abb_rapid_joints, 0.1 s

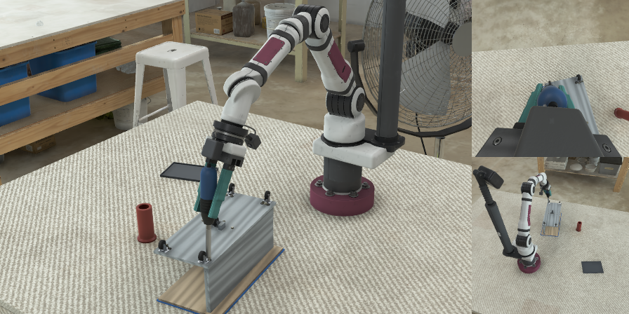R joints -3 32 79 -18 47 4, 570 20 237, 47 -3 -88, -16 -99 -5, 32. Camera 1475 824 887, -71 -57 -41, -61 79 -3
MoveAbsJ [-3.5,32.4,79.4,-17.6,47.4,4.0], vmax, fine, tool0;
g_MoveTo 32.4;

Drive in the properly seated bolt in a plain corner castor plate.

MoveAbsJ [-3.5,32.9,79.4,-17.6,46.9,4.3], vmax, fine, tool0;
g_MoveTo 23.0;
